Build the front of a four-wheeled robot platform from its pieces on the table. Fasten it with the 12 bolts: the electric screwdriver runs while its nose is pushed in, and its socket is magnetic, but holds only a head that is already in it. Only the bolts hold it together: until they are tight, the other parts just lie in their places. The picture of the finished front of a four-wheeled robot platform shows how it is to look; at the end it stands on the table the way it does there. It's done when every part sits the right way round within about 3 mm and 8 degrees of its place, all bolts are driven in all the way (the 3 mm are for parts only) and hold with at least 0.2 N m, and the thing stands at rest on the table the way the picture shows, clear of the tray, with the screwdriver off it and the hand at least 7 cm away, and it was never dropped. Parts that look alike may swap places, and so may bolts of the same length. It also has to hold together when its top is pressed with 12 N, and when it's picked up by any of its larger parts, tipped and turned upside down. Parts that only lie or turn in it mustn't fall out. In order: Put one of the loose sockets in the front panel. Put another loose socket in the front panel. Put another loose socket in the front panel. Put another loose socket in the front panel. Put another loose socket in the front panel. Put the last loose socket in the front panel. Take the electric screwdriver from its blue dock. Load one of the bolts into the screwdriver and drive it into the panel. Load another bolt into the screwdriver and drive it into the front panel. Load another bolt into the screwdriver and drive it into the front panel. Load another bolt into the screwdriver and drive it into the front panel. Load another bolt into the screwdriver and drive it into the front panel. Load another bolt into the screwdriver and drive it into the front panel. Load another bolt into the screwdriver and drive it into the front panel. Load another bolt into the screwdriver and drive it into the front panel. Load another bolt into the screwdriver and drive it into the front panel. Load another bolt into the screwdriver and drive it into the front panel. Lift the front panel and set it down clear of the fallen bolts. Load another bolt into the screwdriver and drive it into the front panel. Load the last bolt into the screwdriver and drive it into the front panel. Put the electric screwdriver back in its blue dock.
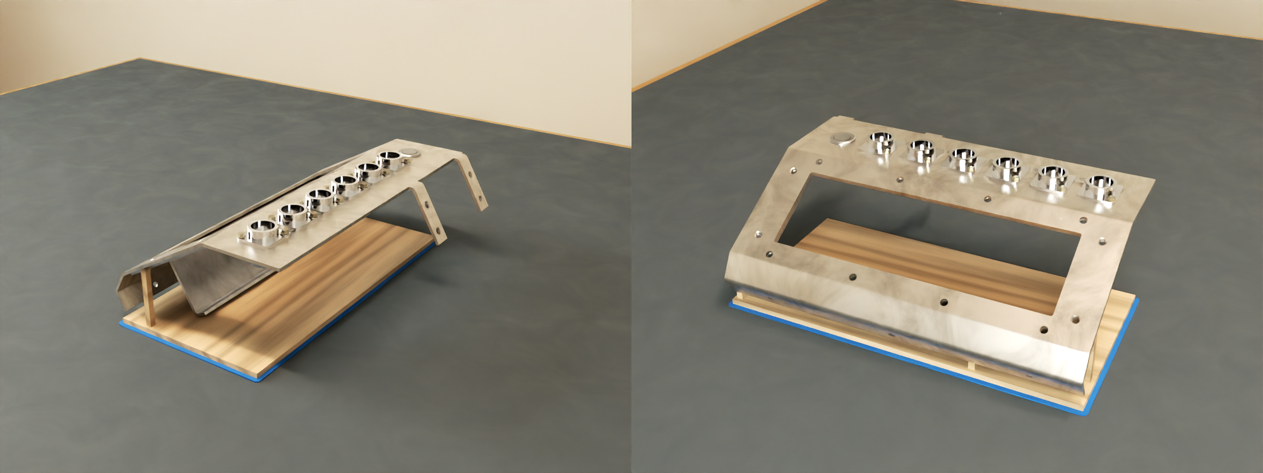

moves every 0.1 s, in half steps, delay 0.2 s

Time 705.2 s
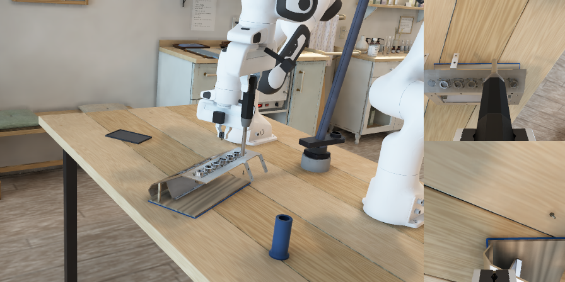C518 R518620636498600496584500446002e592501701 L529561549499600501446500416028e643483579

R490494502503500500500
hold
R500500500
hold
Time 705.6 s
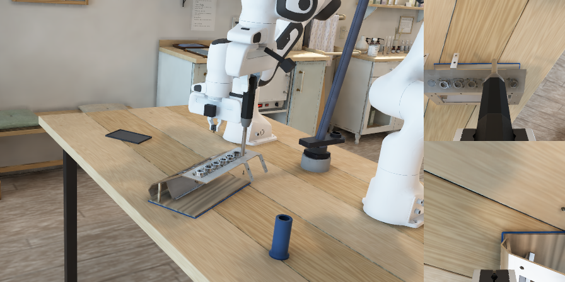C518 R513616638500600499585500447002e591501700 L529561549499600501446500416028e643483579

hold
Re473480505
Re438454514
Re416444518
Re414450519
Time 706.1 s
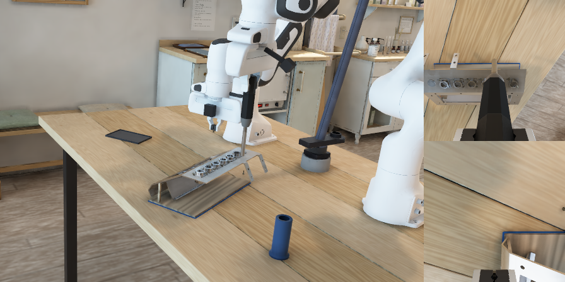C518 R513616638500600499585500447002e585496701 L529561549499600501446500416028e643483579

Re420460519
Re427468517
Re434474515
Re440480515
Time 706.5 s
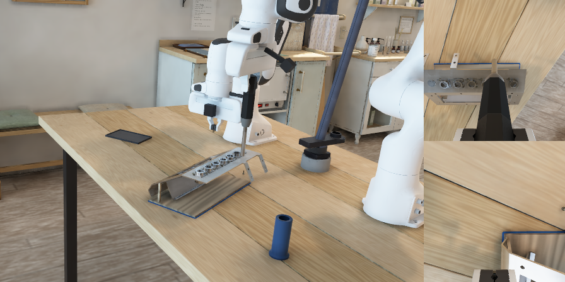C518 R513616638499600499584500446002e568487705 L529561549499600501446500416028e643483579

Re445484515
Re451488512
Re457490512
Re461492510
